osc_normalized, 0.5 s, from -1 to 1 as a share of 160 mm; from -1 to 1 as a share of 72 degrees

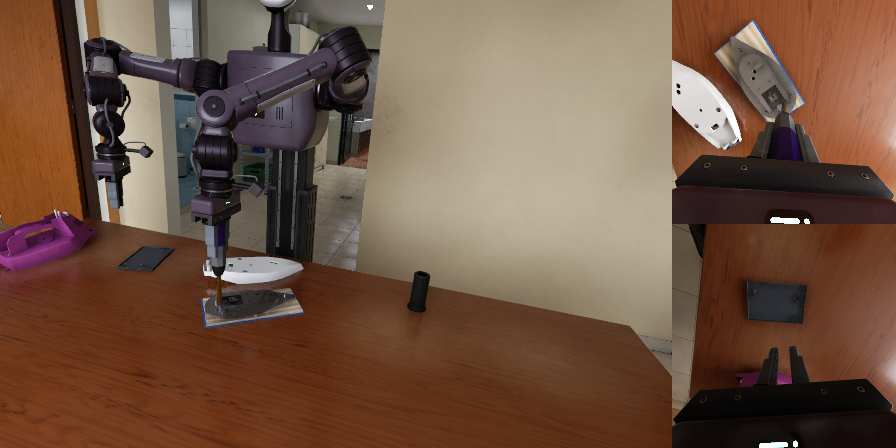R 401 -306 171, 1 0 -100, 91 41 0, 15. L 533 80 162, 0 0 -100, 100 -1 0, 29. Base. Camera 1191 495 493, -92 -22 -32, -26 96 8

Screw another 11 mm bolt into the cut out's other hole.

[0.000, 0.000, 0.000, 0.000, 0.000, 0.000, 0.72, 0.001, -0.002, -0.022, 0.000, 0.000, 0.000, 1.00, 0.000, 0.000, 0.000]
